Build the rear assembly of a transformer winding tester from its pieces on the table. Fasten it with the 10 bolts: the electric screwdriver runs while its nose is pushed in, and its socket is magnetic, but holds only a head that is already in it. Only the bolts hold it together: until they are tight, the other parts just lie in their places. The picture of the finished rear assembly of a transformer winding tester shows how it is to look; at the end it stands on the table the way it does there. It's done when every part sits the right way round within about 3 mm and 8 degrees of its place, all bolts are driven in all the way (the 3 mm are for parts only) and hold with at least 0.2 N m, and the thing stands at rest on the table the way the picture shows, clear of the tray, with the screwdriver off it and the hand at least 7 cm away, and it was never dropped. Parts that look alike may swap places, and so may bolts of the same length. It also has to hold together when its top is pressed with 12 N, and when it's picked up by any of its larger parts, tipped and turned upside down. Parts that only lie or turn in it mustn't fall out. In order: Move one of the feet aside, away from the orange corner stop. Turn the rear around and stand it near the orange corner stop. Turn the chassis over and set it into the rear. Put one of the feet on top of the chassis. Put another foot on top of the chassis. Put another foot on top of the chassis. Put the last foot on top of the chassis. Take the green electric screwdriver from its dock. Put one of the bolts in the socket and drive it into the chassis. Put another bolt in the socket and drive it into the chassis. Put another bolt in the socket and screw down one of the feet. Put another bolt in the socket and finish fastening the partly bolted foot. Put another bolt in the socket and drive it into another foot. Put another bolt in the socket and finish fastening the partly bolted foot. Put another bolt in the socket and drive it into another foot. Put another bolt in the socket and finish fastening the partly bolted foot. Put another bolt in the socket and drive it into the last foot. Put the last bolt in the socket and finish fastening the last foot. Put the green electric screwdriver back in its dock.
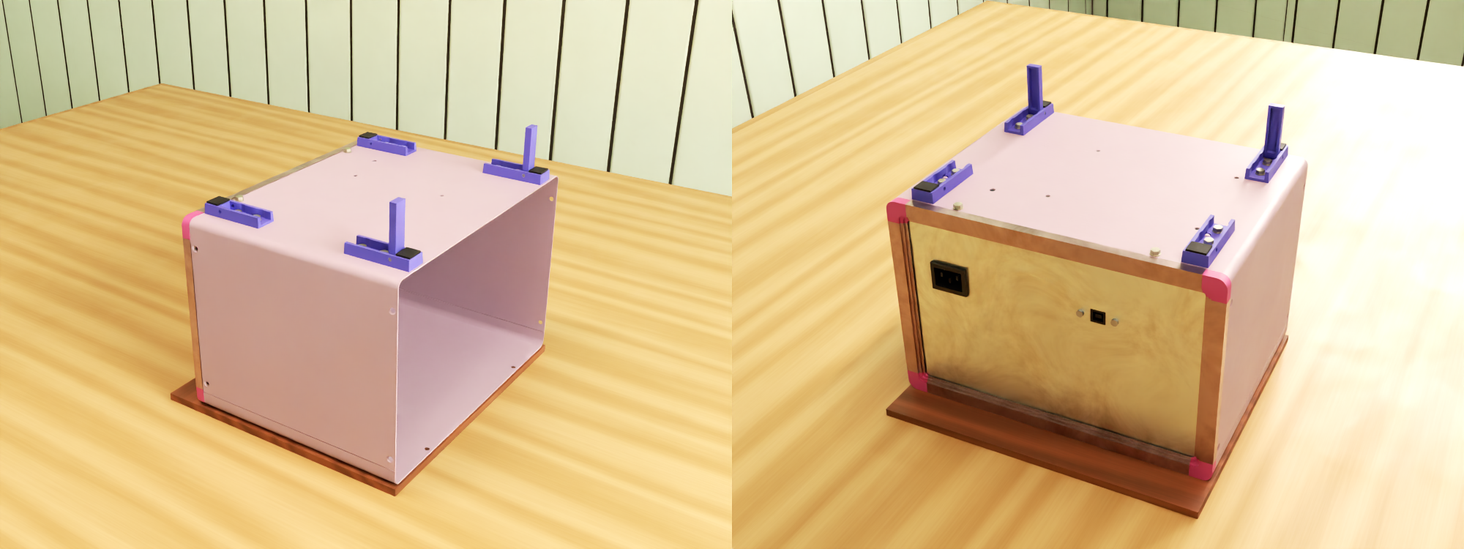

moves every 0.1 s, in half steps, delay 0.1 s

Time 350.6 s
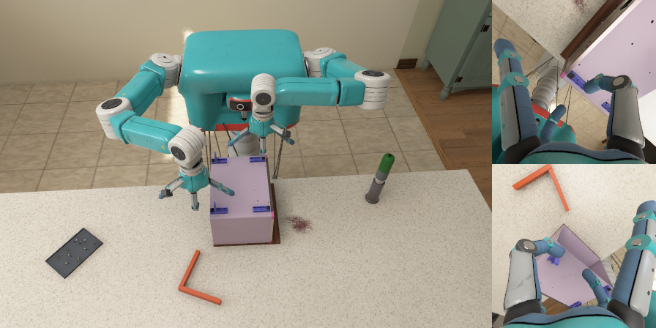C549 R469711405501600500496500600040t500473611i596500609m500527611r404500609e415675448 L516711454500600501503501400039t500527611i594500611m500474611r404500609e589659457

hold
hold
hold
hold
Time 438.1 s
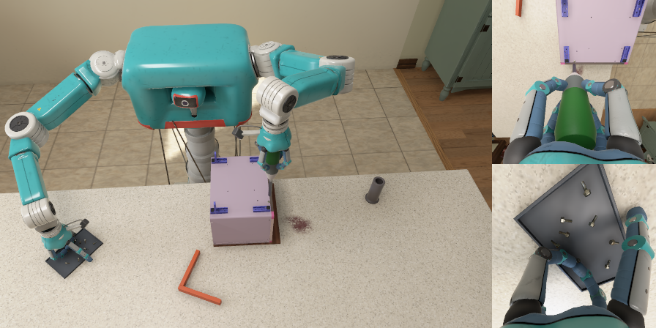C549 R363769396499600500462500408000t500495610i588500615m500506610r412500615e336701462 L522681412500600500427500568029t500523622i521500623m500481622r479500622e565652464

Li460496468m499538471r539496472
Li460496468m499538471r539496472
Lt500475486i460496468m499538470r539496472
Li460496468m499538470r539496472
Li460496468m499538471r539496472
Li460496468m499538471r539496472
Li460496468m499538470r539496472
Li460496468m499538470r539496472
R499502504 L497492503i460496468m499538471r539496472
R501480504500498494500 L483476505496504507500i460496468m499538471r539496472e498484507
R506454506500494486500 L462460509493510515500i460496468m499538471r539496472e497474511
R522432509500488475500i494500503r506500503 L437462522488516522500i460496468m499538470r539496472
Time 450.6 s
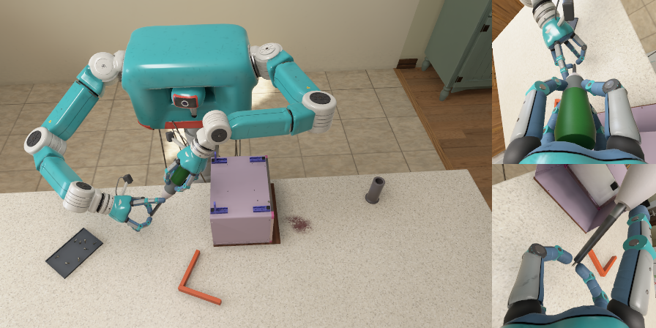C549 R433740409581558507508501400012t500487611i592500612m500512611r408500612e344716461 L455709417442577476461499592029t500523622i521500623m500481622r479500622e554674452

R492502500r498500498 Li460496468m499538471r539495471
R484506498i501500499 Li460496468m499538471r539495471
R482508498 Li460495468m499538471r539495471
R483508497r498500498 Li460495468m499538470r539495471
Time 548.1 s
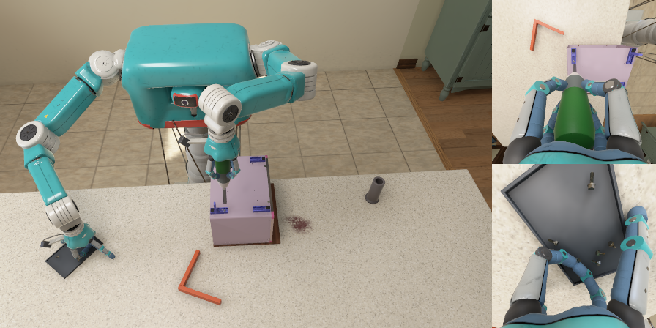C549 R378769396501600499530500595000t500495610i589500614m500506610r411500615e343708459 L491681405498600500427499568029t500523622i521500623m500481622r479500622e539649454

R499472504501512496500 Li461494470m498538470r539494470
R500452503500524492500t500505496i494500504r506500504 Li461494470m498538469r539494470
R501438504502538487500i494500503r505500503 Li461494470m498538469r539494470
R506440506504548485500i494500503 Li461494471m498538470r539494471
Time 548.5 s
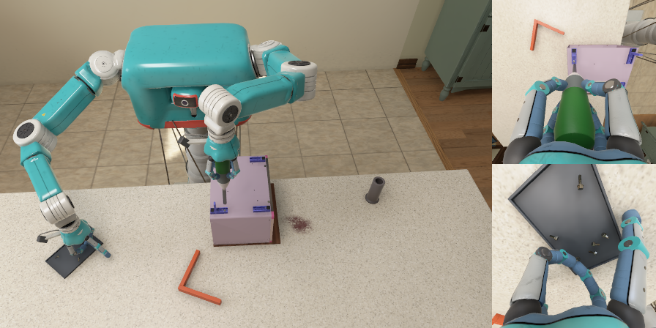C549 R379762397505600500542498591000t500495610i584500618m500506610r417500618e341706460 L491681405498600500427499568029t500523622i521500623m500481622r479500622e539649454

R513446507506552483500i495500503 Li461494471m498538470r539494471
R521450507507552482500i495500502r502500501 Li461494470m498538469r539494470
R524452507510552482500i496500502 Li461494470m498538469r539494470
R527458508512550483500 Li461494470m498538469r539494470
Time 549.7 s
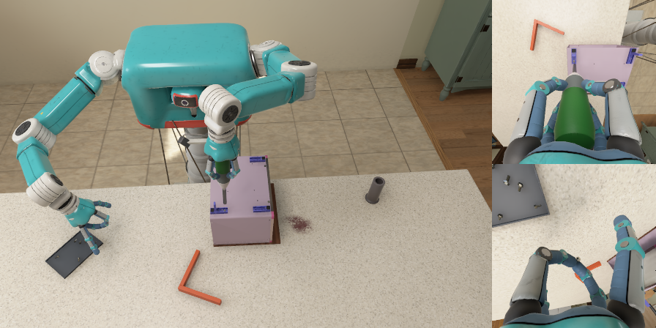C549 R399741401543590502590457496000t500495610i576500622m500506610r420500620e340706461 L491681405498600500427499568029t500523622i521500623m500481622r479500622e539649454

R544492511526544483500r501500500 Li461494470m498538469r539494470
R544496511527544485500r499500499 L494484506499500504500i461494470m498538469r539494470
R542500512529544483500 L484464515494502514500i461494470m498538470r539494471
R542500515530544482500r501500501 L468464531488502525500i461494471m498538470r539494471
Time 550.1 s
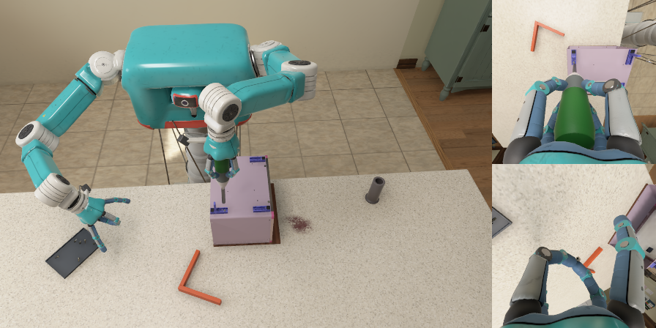C549 R409741403554584503577452458000t500495610i576500622m500506610r419500619e341709461 L490679405496600499427497568029t500523622i521500623m500481622r479500622e539649454

R542500515531542484500r503500502 L453494549485502534500i461494470m498538469r539494470
R539502512533540485500r503500501 L444530557485502537500i461494470m498538469r540494470
R538500511534538484500r499500499 L444556551487502535500i461494470m498538469r540494470
R535500510534538484500r499500499 L444570543488502531500i461494470m498538469r539494470e548546501
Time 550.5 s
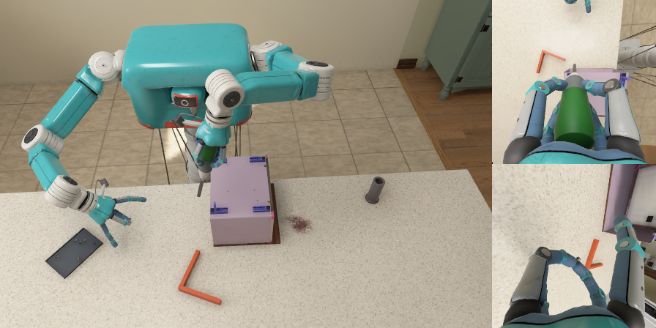C549 R418741405565576504554458427000t500495610i576500622m500506610r421500621e343714462 L479681414472595489430488570029t500523622i521500623m500481622r479500622e550651456

R531500509536538485500r502500501 L447578537488502528500i461494470m498538469r539494470
R530500508537536484500 L449580533490502527500i461494470m498538469r539494470
R527500508537532484500 L449580522490502527500i461494470m498538469r539494470
R520498506534528486500r502500501 L450568506490502527500i461494470m498538469r539494470
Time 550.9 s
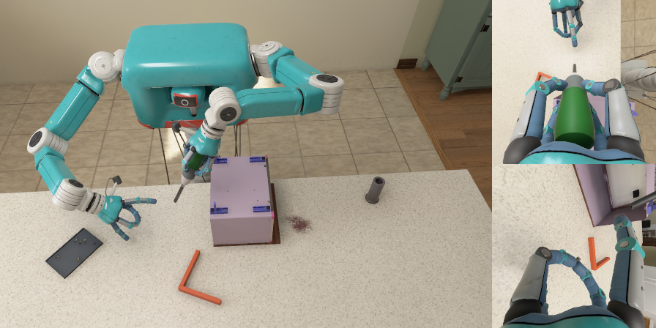C549 R425741407574567504527476407000t500495610i576500622m500506610r421500621e344719463 L467698421454587482434480573029t500523622i521500623m500481622r479500622e558662456

R514496506531524489500 L455552494490502524500i461494470m498538469r539494470
R511496506526520489500 L462530484490502518500i461494470m498538469r539494470
R508494503520516492500r501500500 L468510481i461494470m498538469r539494470
R506494503513510496500 L478498485i461494470m498538469r539494470
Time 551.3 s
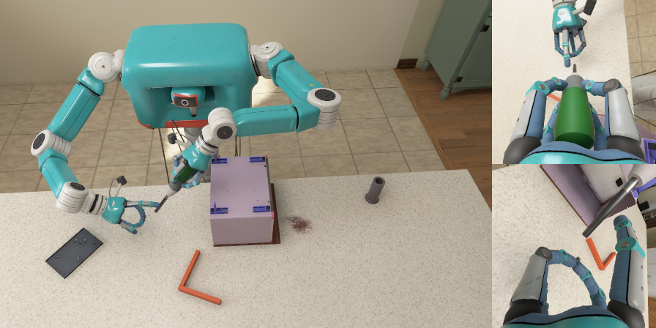C549 R428741408581559505509496400000t500495610i576500622m500506610r423500621e345722465 L457709419441577477438476575028t500523622i521500623m500481622r479500622e558673454

R503496503506504497500r501500500 L489494494t500477488i461494470m498538470r539494471
Rr501500500 Li461494471m498538470r539494471
Li461494470m498538469r539494470
Li461494470m498538469r539494470
Li461494470m498538469r539494470
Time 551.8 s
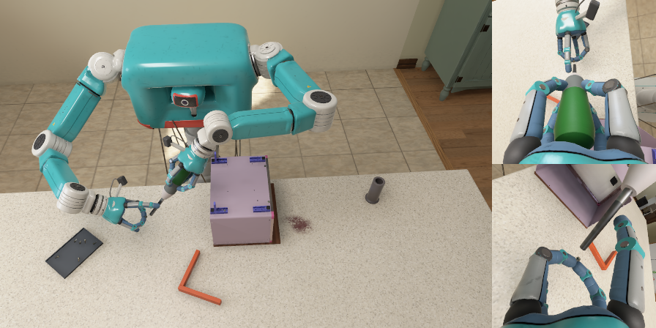C549 R429741408582558505506501400000t500495610i576500622m500506610r425500622e346723465 L455709417441577477439476575029t500523622i521500623m500481622r479500622e555673452

Li461494470m498538469r539494470
Li461494470m498538469r539494470
Li461494470m498538469r539494470
Li461494470m498538470r539494471
Li461494470m498538470r539494471
Li461494470m498538469r539494470
Li461494470m498538469r539494470
Li461494470m498538469r539494470
Li461494470m498538469r539494470
Li461494470m498538470r539494471
Li461494470m498538470r539494471
Li461494470m498538469r539494470
Li461494470m498538469r539494470
Li461494470m498538469r539494470
Li461494470m498538469r539494470
Li461494470m498538470r539494471
Li461494470m498538470r539494471
Li461494470m498538469r539494470
Li461494470m498538469r539494470
Li461494470m498538469r539494470
Li461494470m498538469r539494470
Li461494470m498538470r539494471
Li461494470m498538470r539494471
Li461494470m498538469r539494470
Li461494470m498538469r539494470
Li461494470m498538469r539494470
Li461494470m498538469r539494470
Li461494470m498538470r539494471
Li461494470m498538470r539494471
Li461494470m498538469r539494470
R501498501496506499500 Li461494470m498538469r539494470
R507498502489516497500 Li461494470m498538469r539494470
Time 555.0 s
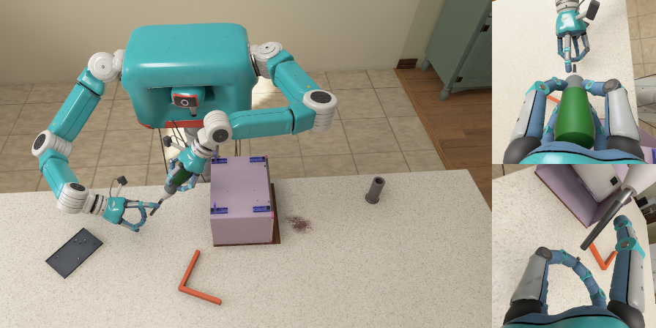C549 R429741408582557504505500400000t500495610i576500622m500506610r425500622e346723465 L455709417441577477438476575029t500523622i521500623m500481622r479500622e555673452

R511498503482524495500 Li461494470m498538470r539494471
R513498504479526493500 Li461494470m498538470r539494471
R511496503482522493500 Li461494470m498538469r539494470
R508492503 L501496501i461494470m498538469r539494470
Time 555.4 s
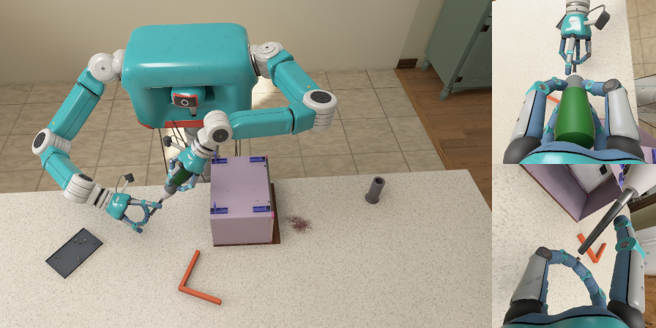C549 R431741407583553484488488401000t500495610i576500622m500506610r425500622e342726471 L455709417441577477439476575029t500523622i521500623m500481622r479500622e555673452

R506490503 Li461494470m498538469r539494470
R503492503 Li461494470m498538469r539494470
R503494506 Li461494470m498538470r539494471
Li461494470m498538470r539494471
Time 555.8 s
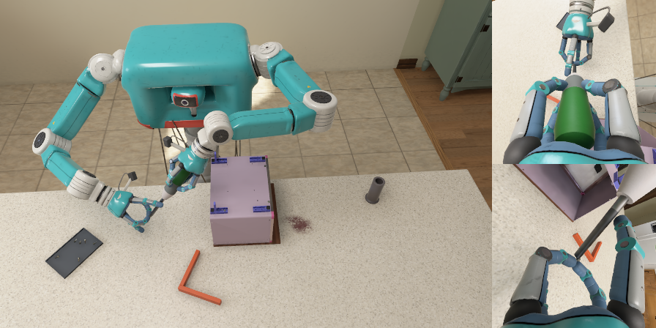C549 R432740407583552480485486402000t500495610i576500622m500506610r425500622e341727472 L455709417441577477439476575029t500523622i521500623m500481622r479500622e555674452

R500494506 Li461494470m498538469r539494470
R501494507 Li461494470m498538469r539494470
R501494507 Li461494470m498538469r539494470
Li461494470m498538469r539494470
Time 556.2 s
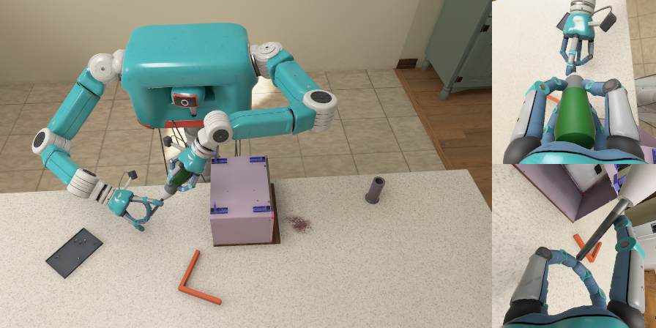C549 R433740408583552480486486402000t500495610i576500622m500506610r425500622e341727472 L455709417441577477438476575028t500523622i521500623m500481622r479500622e555673452

R500496506 Li461494471m498538470r539494471
R501494507 Li461494471m498538470r539494471
Li461494470m498538469r539494470
R503492500m500491493 Li461494470m498538469r539494470
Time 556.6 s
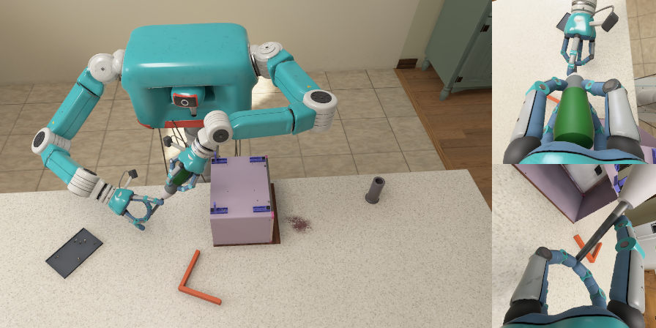C549 R433739409583552480486486402000t500495610i576500622m500506611r425500622e341727473 L455709417441577477439476575028t500523622i521500623m500481622r479500622e555673452

R504492499 Li461494470m498538469r539494471
R504494499 Li461494470m498538470r539494471
R503496500496506499500e493500504 Li461494471m498538470r539494471
R501496501487518496500 Li461494471m498538470r539494471
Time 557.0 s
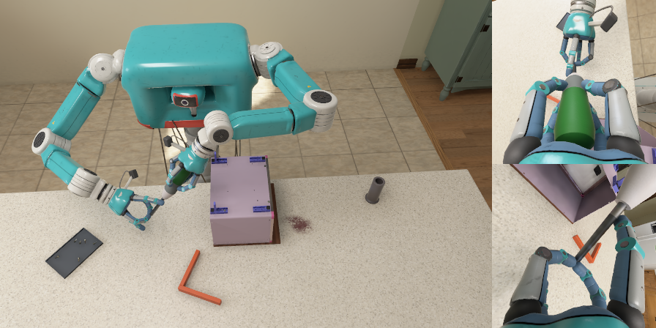C549 R433739408583552480485485402000t500495611i576500622m500506611r425500622e341727472 L455709417441577477439476575028t500523622i521500623m500481622r479500622e555673452

R500494503489516494500 Li461494470m498538469r539494470
R500494503503496500500 Li461494470m498538469r539494470
R500494500517478506500 Li461494471m498538470r539494471
R501496499521470507500 Li461494470m498538470r539494470
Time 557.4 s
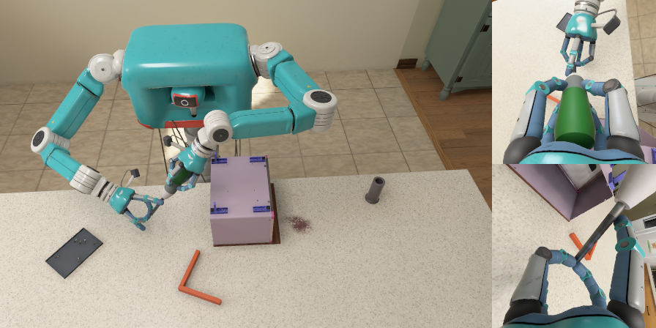C549 R433739408583551476482484403000t500495611i576500622m500506611r425500622e339728474 L455709417441577476438476575028t500523622i521500623m500481622r479500622e555674452

R500494500517476506500 Li461494470m498538470r539494470
R499496504508488503500 Li461494470m498538470r539494470
R499498504 Li461494470m498538470r539494471
Li461494471m498538470r539494471
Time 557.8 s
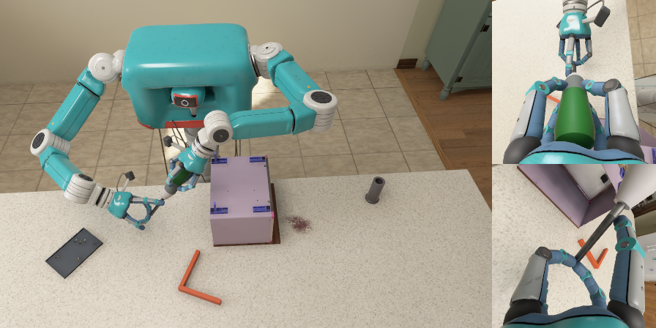C549 R433739409583555493496493400000t500495611i576500622m500506610r425500622e343724468 L455709417441577477438476575028t500523622i521500623m500481622r479500622e555674452

Li461494470m498538469r539494470
Li461494470m498538469r539494470
Li461494470m498538469r539494470
Li461494470m498538470r539494471
Li461494470m498538470r539494471
R499498501 Li461494471m498538470r539494471
Li461494470m498538469r539494470
R497498503 Li461494470m498538469r539494470
Li461494470m498538469r539494470
Li461494470m498538469r539494470
Li461494470m498538469r539494470
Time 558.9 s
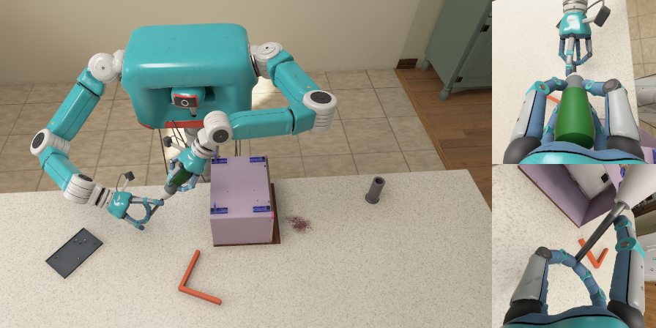C549 R433739409583555493496493400000t500495611i576500622m500506610r425500622e343724468 L455709417441577477439476575028t500523622i521500623m500481622r479500622e555674452

Li461494470m498538469r539494470
Li461494470m498538469r539494470
Li461494470m498538469r539494470
R501494501 Li461494470m498538469r539494470
Rm500492494 Li461494470m498538469r539494470
R503494503 Li461494471m498538470r539494471
R503496503t500503498m500495497 Li461494471m498538470r539494471
Rt500501500m500499500 Li461494470m498538469r539494470
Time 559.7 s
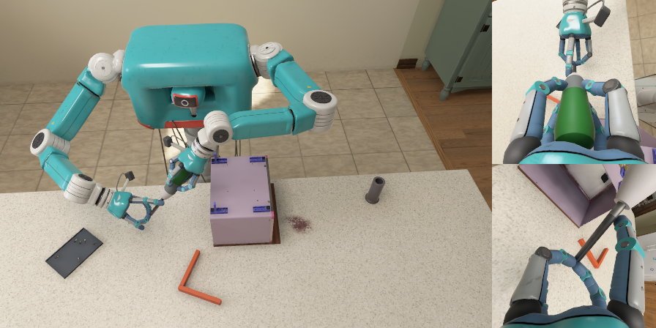C549 R433739409583555493496493400000t500495611i576500622m500506610r425500622e343724468 L455709417441577477439476575028t500523622i521500623m500481622r479500622e555674452

Rt500499500m500501500 Li461494470m498538469r539494470
Rt500497500m500503500 Li461494470m498538470r539494471
Rt500495500m500504500 Li461494470m498538470r539494471
Rt500493500i505500498m500505500r495500498 Li461494470m498538470r539494471
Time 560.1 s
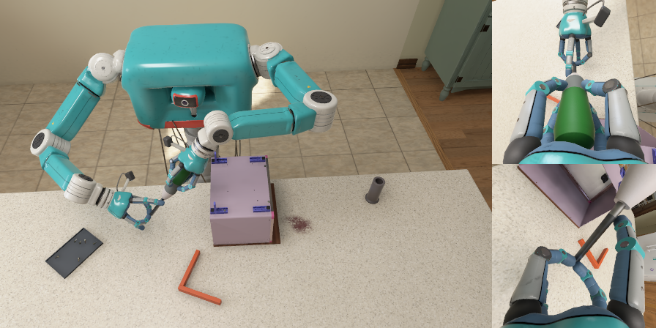C549 R433739409583555493496493400001t500493611i576500622m500508611r425500622e343724468 L455709417441577477439476575028t500523622i521500623m500481622r479500622e555674452

Ri512500493r487500493 Li461494470m498538469r539494470
Ri514500491m500503500r486500492 Li461494470m498538469r539494470
Rt500499500i514500491r487500492 Li461494471m498538470r539494471
Ri510500493r490500493 Li461494470m498538470r539494471
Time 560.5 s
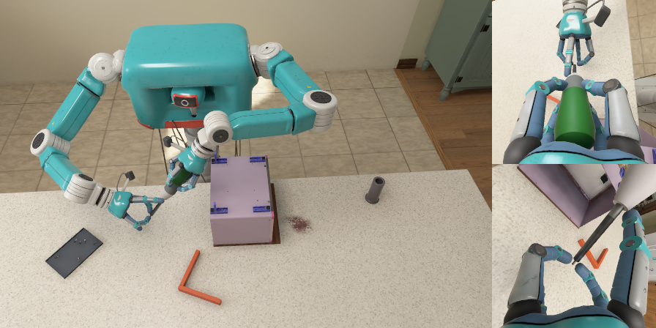C549 R433739409583555493496493400011t500487611i587500616m500512611r413500616e343724468 L455709417441577477438476575029t500523622i521500623m500481622r479500622e555674452

R499498501i507500495r493500495 Li461494470m498538469r539494470
R496500501 Li461494470m498538469r539494470
R493502501i502500498r498500498 Li461494471m498538470r539494471
R487506498r498500498 Li461494470m498538470r539494471
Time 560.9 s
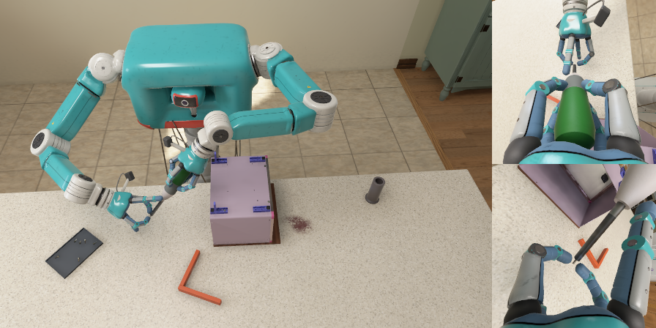C549 R433739409583555493496493400012t500487611i595500609m500512611r405500610e343724468 L455709417441577477438476575029t500523622i521500623m500481622r479500622e555674452

R484508498 Li461494470m498538469r539494470
R484508498i502500498 Li461494470m498538469r539494470
R486504500 Li461494471m498538470r539494471
Li461494470m498538470r539494471
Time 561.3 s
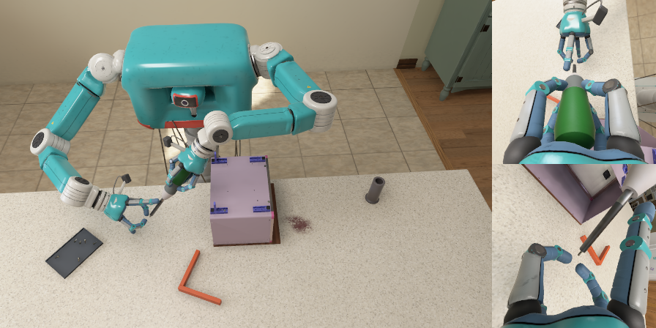C549 R430741408583555493496493400012t500487611i594500610m500512611r406500610e342725469 L455709417441577477439476575029t500523622i521500623m500481622r479500622e555674452

R499498501 Li461494470m498538469r539494470
Li461494470m498538469r539494470
Li461494470m498538469r539494470
Li461494470m498538470r539494471
Li461494470m498538470r539494471
Li461494470m498538470r539494471
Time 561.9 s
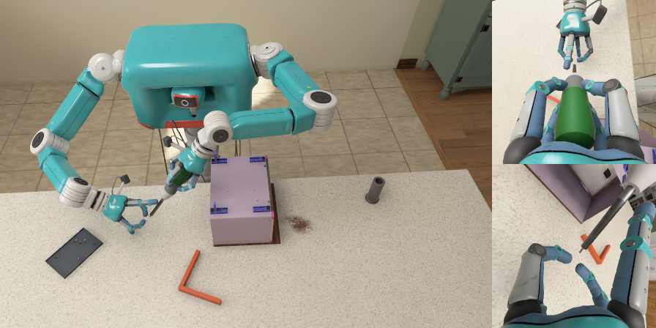C549 R429742408583555493496493400012t500487611i595500610m500512611r406500610e342725469 L455709417441577477438476575029t500523622i521500623m500481622r479500622e555674452

Li461494470m498538469r539494470
Li461494470m498538469r539494470
Li461494470m498538470r539494471
Li461494470m498538470r539494471
Li461494470m498538470r539494471
Li461494470m498538469r539494470
Li461494470m498538469r539494470
Li461494470m498538470r539494471
Li461494470m498538470r539494471
Li461494470m498538470r539494471
Li461494470m498538469r539494470
Li461494470m498538469r539494470
Li461494470m498538470r539494471
Li461494470m498538470r539494471
Li461494470m498538470r539494471
Li461494470m498538469r539494470
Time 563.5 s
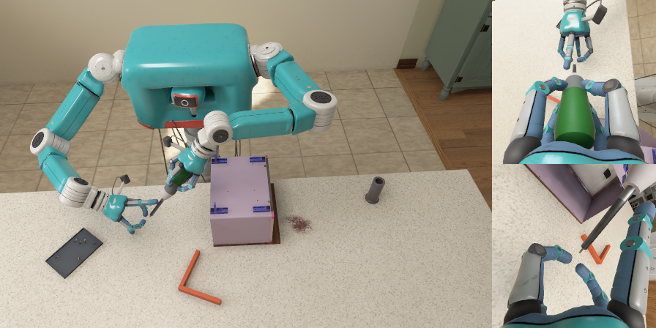C549 R429742408583555493496493400012t500487611i595500610m500512611r406500610e342725469 L455709417441577477438476575029t500523622i521500623m500481622r479500622e555674452

Li461494470m498538469r539494470
Li461494470m498538470r539494471
Lt500477487i461494470m498538470r539494471
R497496503t500502500i502500498m500499500 L503494503i461494470m498538470r539494471
R480484505500500503500t500502499i501500499m500497498r498500499 L523484503503500500500i461494470m498538469r539494470
R456470506501500507500t500505497i499500501m500492495r501500500 L547470505504500496500i461494470m498538469r539494470
R435470502502500523500t500507495i496500503m500489492r504500503 L568452501509498492500i461494470m498538470r539494471
R418480493505500537500t500505497i494500504m500492495r505500504 L578438497510500490500i461494470m498538470r539494471
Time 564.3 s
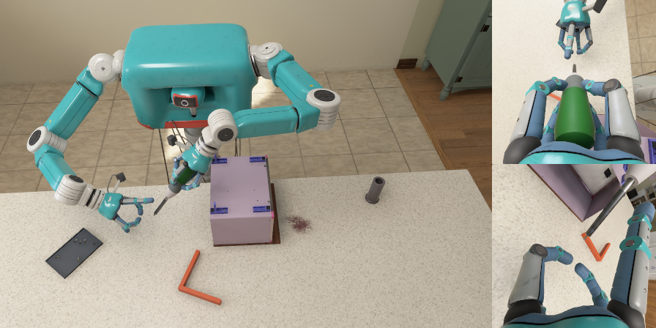C549 R424739408582557493496494400007t500489610i594500611m500510609r406500610e339722470 L460706417442578478438475574028t500523622i521500623m500481622r479500622e558672454

R411496483506500541500t500497503i503500497m500505504r497500497 L584432491511500489500i461494470m498538470r539494471
R410512476505502540500 L584432489510500487500i461494470m498538469r539494470
R407524473504502535500r495500496 L584432489510500487500i461494470m498538469r539494470e524462524
R407532473504500533500e493468493 L585432490510500487500i461494470m498538469r539494470
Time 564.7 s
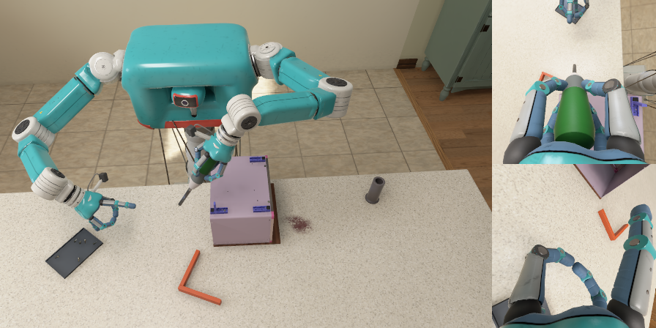C549 R406739405563578495497496400004t500490610i593500611m500508609r407500610e334711468 L478694415449584484436474572028t500523622i521500623m500481622r479500622e565666459

R408536474504500533500 L584436486510500487500i461494470m498538470r539494471
R410538476504502533500 L575444480512500486500i461494470m498538470r539494471
R408540474504502533500 L555474480514498483500i461494470m498538469r539494470
R411538472502502531500 L531504484514498483500i461494470m498538469r539494470
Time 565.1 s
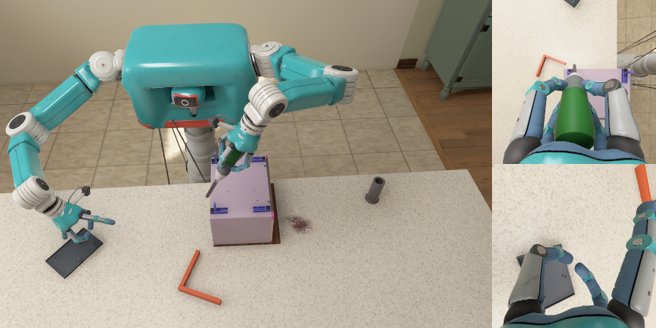C549 R385748399542591497497498400009t500489611i596500609m500511611r403500608e333705467 L496681412457590491433475570028t500523622i521500623m500481622r479500622e568658463

R417536472504502533500 L510522490510500487500i461494470m498538469r539494470
R421532470502500534500 L497524497i461494470m498538470r539494470
R434526475501500533500 L496516501i461494470m498538469r539494470
R449522482502502531500 Li461494470m498538469r539494470
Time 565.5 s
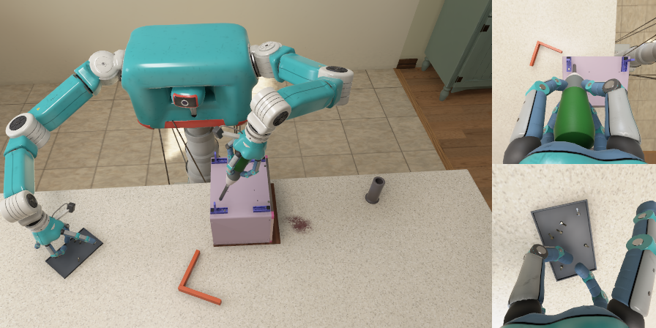C549 R366756392520598499496500400009t500489611i596500609m500511611r404500608e336703463 L499685410465594498431475568028t500523622i521500623m500481622r479500622e565658460

R463514488502502525500 Li461494470m498538469r539494470
R475510491501502521500 Li461494470m498538469r539494470
R486504497 Li461494470m498538469r539494470
Li461494470m498538469r539494470
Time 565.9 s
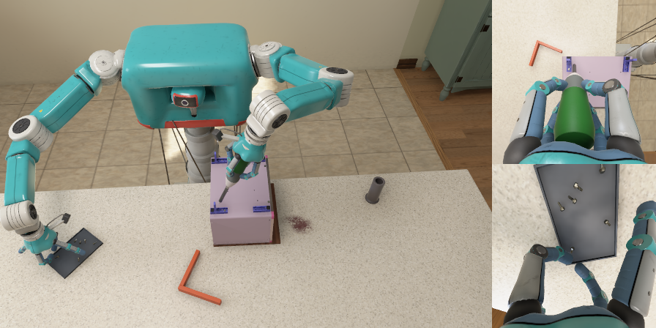C549 R357761389500600501495501400009t500489611i596500609m500511611r404500608e340702459 L499686410465594498431475568028t500523622i521500623m500481622r479500622e565659460

Li461494470m498538469r539494470
Li461494470m498538469r539494470
Li461494470m498538469r539494470
Li461494470m498538469r539494470
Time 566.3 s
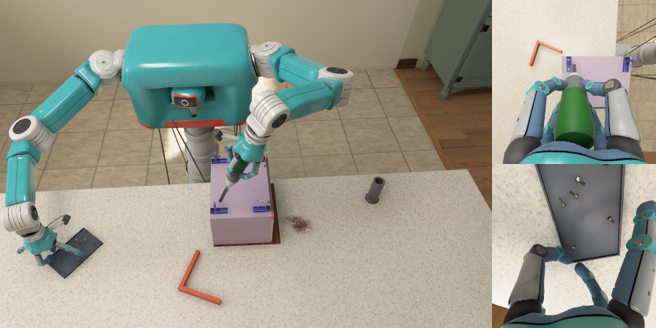C549 R356761388499600501495501400009t500489611i596500609m500511611r404500608e340702459 L499686410465594498431475568028t500523622i521500623m500481622r479500622e565659460

Li461494470m498538469r539494470
Li461494470m498538469r539494470
Li461494470m498538469r539494470
Li461494470m498538469r539494470
Li461494470m498538469r539494470
Li461494470m498538469r539494470
Li461494470m498538469r539494470
Li461494470m498538469r539494470
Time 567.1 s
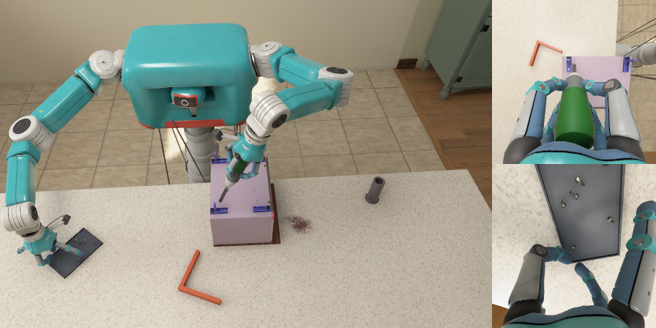C549 R356761388499600501495501400009t500489611i596500609m500511611r404500608e340702459 L499686410465594498431475568028t500523622i521500623m500481622r479500622e565659460

Li461494470m498538469r539494470
Li461494470m498538469r539494470
Li461494470m498538469r539494470
Li461494470m498538469r539494470
Li461494470m498538469r539494470
Li461494470m498538469r539494470
Li461494470m498538469r539494470
Li461494470m498538469r539494470
Li461494470m498538470r539494470
Li461494470m498538470r539494470
Li461494470m498538469r539494470
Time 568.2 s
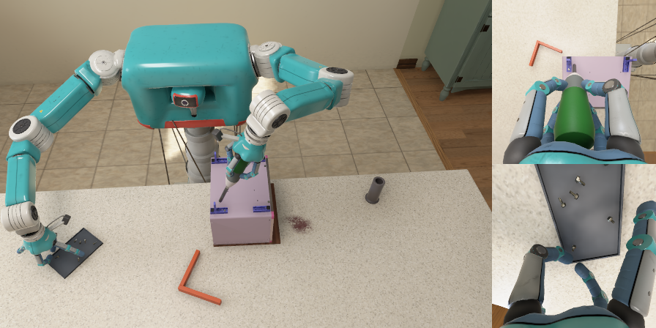C549 R356761388499600501495501400009t500489611i596500609m500511611r404500608e340702459 L499686410465594498431475568028t500523622i521500623m500481622r479500622e565659460

Li461494470m498538469r539494470
Li461494470m498538469r539494470
Li461494470m498538470r539494470
Li461494470m498538470r539494470
Li461494470m498538469r539494470
Li461494470m498538469r539494470
Li461494470m498538469r539494470
Li461494470m498538470r539494470
Li461494470m498538470r539494470
Li461494470m498538469r539494470
Li461494470m498538469r539494470
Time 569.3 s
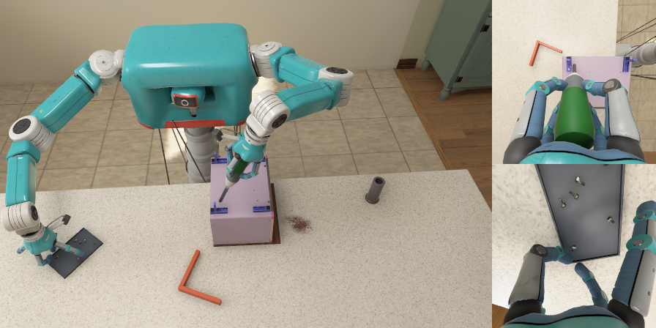C549 R356761388499600501495501400009t500489611i596500609m500511611r404500608e340702459 L499686410465594498431475568028t500523622i521500623m500481622r479500622e565659460

Li461494470m498538469r539494470
Li461494470m498538470r539494470
Li461494470m498538470r539494470
Li461494470m498538469r539494470
Li461494470m498538469r539494470
Li461494470m498538469r539494470
Li461494470m498538470r539494470
Li461494470m498538470r539494470
Li461494470m498538469r539494470
Li461494470m498538469r539494470
Li461494470m498538469r539494470
Li461494470m498538470r539494470
Li461494470m498538470r539494470
